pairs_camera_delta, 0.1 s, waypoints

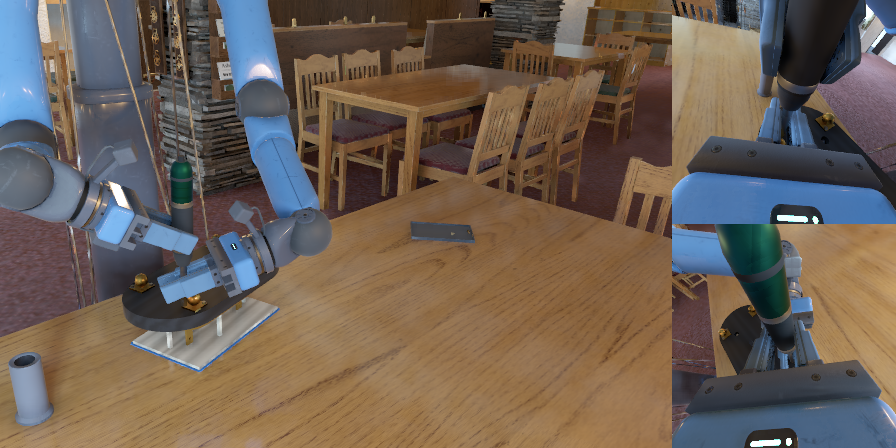R -218 18 862, 72 32 61, 46 43 -78, 30. L -244 93 891, -90 36 -25, -40 -44 80, 14. Base. Camera 573, 3 -92 -38

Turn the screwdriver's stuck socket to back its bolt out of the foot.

R: position x=+2 y=+1 z=+1 rotation rx=-1.1 ry=+0.2 rz=-0.3 grip=-10 | L: position x=+3 y=+0 z=+0 rotation rx=+0.3 ry=-0.4 rz=-0.8 grip=-14 | base forward=+0 left=+0 turn_left=+0.0
